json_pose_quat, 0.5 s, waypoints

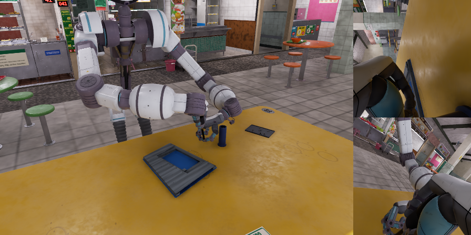R 608 186 945, -26 26 -93, -66 65 37, 24, tips 21 30 153, 34 72 154, 8 77 153. L 579 230 806, 59 -59 -55, 71 71 0, 0, tips 25 -50 133, 28 -66 135, 9 -56 80. Base. Camera 1529 -368 1458, -83 38 -42, 43 90 -3
{"right": {"position": [0.608, 0.186, 0.945], "rotation": [0.071, 0.380, -0.905, -0.174], "gripper": 0.024, "thumb": [0.021, 0.030, 0.153], "index": [0.034, 0.072, 0.154], "middle": [0.008, 0.077, 0.153]}, "left": {"position": [0.579, 0.230, 0.806], "rotation": [0.437, 0.338, 0.813, -0.183], "gripper": 0.000, "thumb": [0.025, -0.050, 0.133], "index": [0.028, -0.066, 0.135], "middle": [0.009, -0.056, 0.080]}, "base": [0.000, 0.000, 0.000]}

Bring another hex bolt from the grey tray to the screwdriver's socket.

{"right": {"position": [0.606, 0.187, 0.937], "rotation": [0.071, 0.380, -0.906, -0.173], "gripper": 0.009, "thumb": [0.025, 0.063, 0.142], "index": [0.031, 0.058, 0.148], "middle": [0.007, 0.061, 0.147]}, "left": {"position": [0.579, 0.230, 0.807], "thumb": [0.025, -0.053, 0.131], "index": [0.028, -0.063, 0.133]}}
